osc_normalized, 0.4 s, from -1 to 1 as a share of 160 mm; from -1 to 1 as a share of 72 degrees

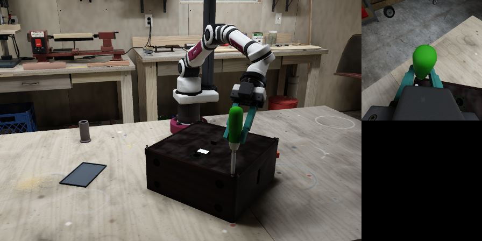R 656 -73 244, 50 -50 -70, -70 -71 0, 29. Camera 1333 -389 553, -91 24 -34, 26 97 0

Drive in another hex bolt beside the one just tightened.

[-0.001, -0.006, -0.005, 0.000, 0.000, 0.000, 1.00]
